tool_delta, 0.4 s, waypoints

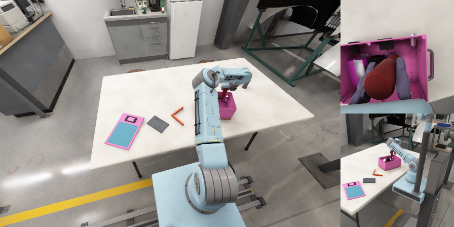R 429 613 731, -1 90 44, 100 2 -3, 34. Base. Camera 1567, 0 78 63, 100 0 0

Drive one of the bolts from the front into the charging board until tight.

R498500504500499500466
